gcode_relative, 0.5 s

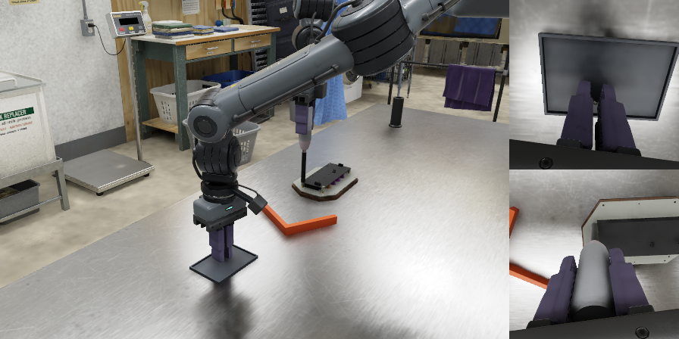R 379 53 179, 0 -1 -100, -32 -95 1, 31. L 520 384 15, -1 0 -100, 61 79 0, 10. Base. Camera 349 1130 513, 13 -91 -39, -99 -14 0

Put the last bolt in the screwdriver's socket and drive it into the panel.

T1 G91 G1 X0.0 Y0.0 Z0.0 A0.0 B0.0 C0.0 S0.0
T2 G91 G1 X0.1 Y-0.1 Z-0.9 A0.0 B0.0 C0.0 S3.6
